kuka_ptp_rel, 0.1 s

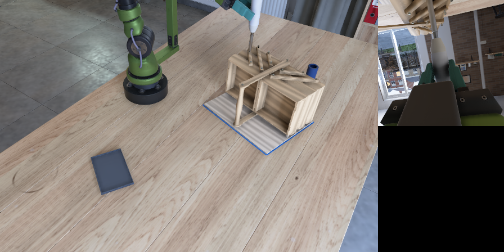R joints -32 -16 28 131 -89 59 -88, 302 218 1078, 92 -1 -39, 1 100 1, 33. Camera 708 -728 1533, -41 59 -69, 82 57 1

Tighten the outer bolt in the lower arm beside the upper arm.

PTP_REL {A1 0.06, A2 0.26, A3 0.02, A4 -0.19, A5 -0.15, A6 0.03, A7 0.05}
GRIP(0.0)
